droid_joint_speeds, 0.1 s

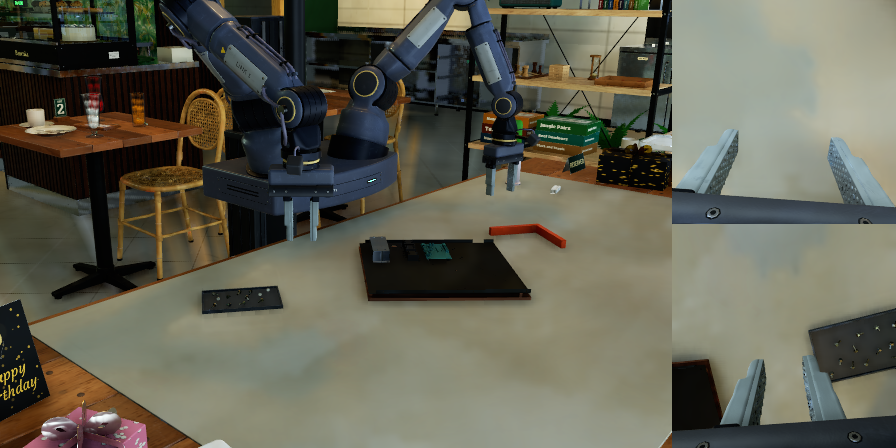R joints 61 33 44 96 -48 60 49, 422 -439 152, -1 0 -100, -74 -68 0, 30. L joints 17 32 -16 115 -20 26 -23, 368 372 69, 0 -1 -100, -18 -98 1, 73. Torso joints 531. Base. Camera 1260 -1289 546, -63 71 -30, 75 67 1

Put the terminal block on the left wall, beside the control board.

[0.00, 0.00, 0.00, 0.00, 0.00, 0.00, 0.00, 0.73, 0.54, 0.05, 0.11, -0.48, 0.18, 0.29, -0.37, 0.34, 0.000, 0.000, 0.000, 0.00]
